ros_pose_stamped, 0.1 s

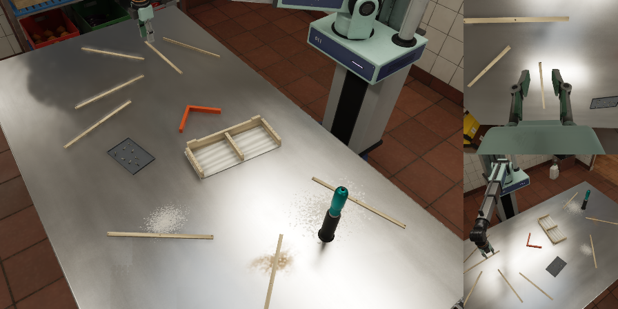R 700 -461 175, 0 -1 -100, -7 100 -1, 41. Base. Camera 1202 821 987, -38 -54 -75, -82 58 0
pose: {position: {x: 0.7003, y: -0.4610, z: 0.1754}, orientation: {x: -0.035, y: 0.999, z: -0.005, w: 0.000}}
gripper: {position: 0.0413}
base: {forward: 0.0000, left: 0.0000, turn_left: 0.000}

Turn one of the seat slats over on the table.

pose: {position: {x: 0.7241, y: -0.4661, z: 0.1147}, orientation: {x: -0.045, y: 0.999, z: -0.004, w: 0.000}}
gripper: {position: 0.0337}
